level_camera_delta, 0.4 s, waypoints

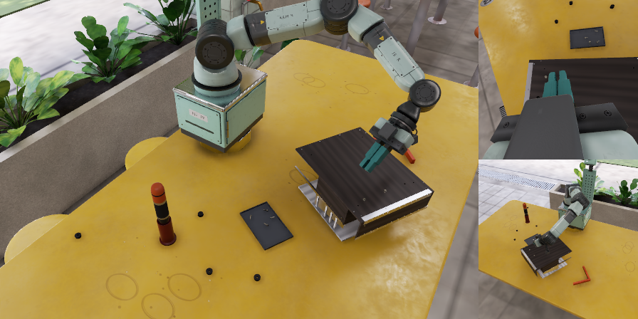R 337 694 722, -59 67 -44, -58 2 81, 6. Camera 911, 0 68 73, 100 0 0

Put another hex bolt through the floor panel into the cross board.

R586495510476460522494
